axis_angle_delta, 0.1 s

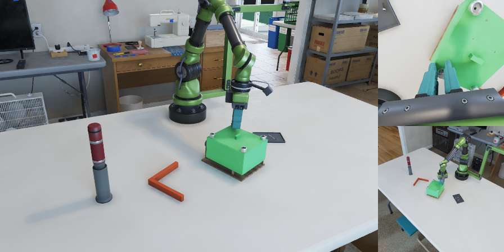R 367 12 123, -2 -4 -100, 86 -51 0, 17. Camera 1163 -548 581, -81 39 -44, 43 90 1

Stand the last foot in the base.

position: -0.3 0.0 0.4; rotation: 0.89 -0.47 0.00 11.5; gripper: 0.0
